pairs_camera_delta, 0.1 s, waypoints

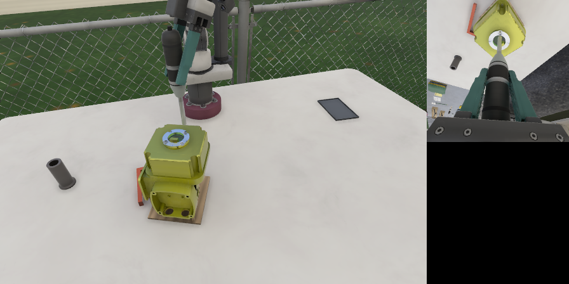R -75 -134 473, -30 86 41, 59 51 -62, 36. Camera 561, -4 -76 -65

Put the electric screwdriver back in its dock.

position x=-1 y=-2 z=-1 rotation rx=+0.1 ry=+0.4 rz=-0.5 grip=-35
